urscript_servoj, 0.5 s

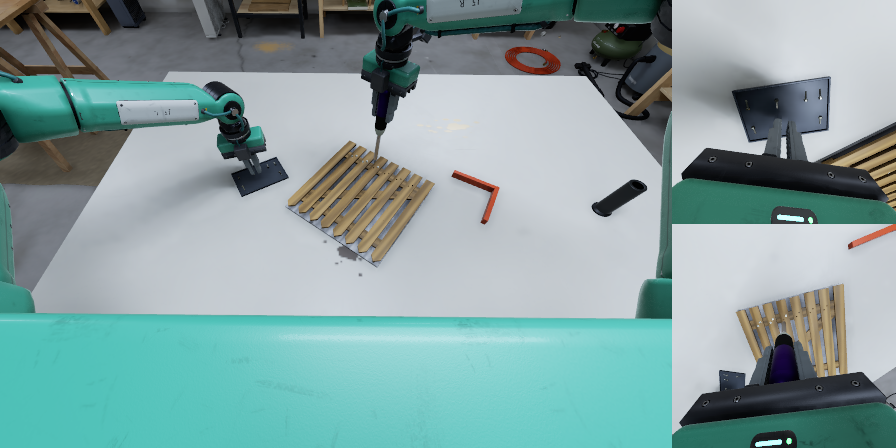R joints 112 18 -123 79 -63 71 89, 679 -106 208, 0 -1 -100, -64 -77 1, 29. L joints 93 38 -116 86 -82 63 57, 651 238 45, 1 -8 -100, 20 -98 8, 8. Torso joints 596. Base. Camera 125 1 611, 52 0 -86, 1 -100 0
servoj([1.9608, 0.3210, -2.1511, 1.3741, -1.1042, 1.2365, 1.5605]) # right
rq_move(187) # right
servoj([1.6219, 0.6691, -2.0236, 1.4972, -1.4398, 1.0934, 0.9868]) # left
rq_move(236) # left
set_torso([0.596])
set_base([0.000, 0.000, 0.0000])

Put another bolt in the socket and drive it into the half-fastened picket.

servoj([1.9723, 0.3167, -2.1636, 1.3739, -1.0894, 1.2318, 1.5550]) # right
rq_move(255) # right
servoj([1.6596, 0.6375, -2.0876, 1.4774, -1.4439, 1.1155, 1.1466]) # left
rq_move(234) # left
set_torso([0.594])
set_base([0.000, 0.000, 0.0001])
